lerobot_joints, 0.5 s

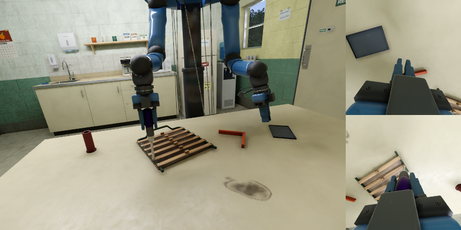R joints 4 31 59 2 -83 -15, 645 -249 171, 13 2 -99, 18 -98 0, 37. L joints 1 7 83 -11 -80 45, 522 261 114, 19 18 -96, 70 -71 0, 11. Torso joints 813. Base. Camera 1224 -130 412, -94 -4 -33, -2 100 -8
{"right_j1.pos": 4.2, "right_j2.pos": 31.4, "right_j3.pos": 59.0, "right_j4.pos": 1.7, "right_j5.pos": -82.8, "right_j6.pos": -14.7, "right_grip.pos": 39, "left_j1.pos": 0.6, "left_j2.pos": 7.5, "left_j3.pos": 83.1, "left_j4.pos": -10.6, "left_j5.pos": -79.9, "left_j6.pos": 45.0, "left_grip.pos": 11, "t1.pos": 813.2, "forward.pos": 0.0, "left.pos": 0.0, "turn_left.pos": 0.0}

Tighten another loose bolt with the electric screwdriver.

{"right_j1.pos": 4.3, "right_j2.pos": 31.6, "right_j3.pos": 57.6, "right_j4.pos": 1.9, "right_j5.pos": -81.7, "right_j6.pos": -14.8, "right_grip.pos": 29, "left_j1.pos": 0.6, "left_j2.pos": 7.6, "left_j3.pos": 82.9, "left_j4.pos": -10.6, "left_j5.pos": -79.9, "left_j6.pos": 45.1, "left_grip.pos": 11, "t1.pos": 812.8, "forward.pos": 0.0, "left.pos": -0.1, "turn_left.pos": 0.0}
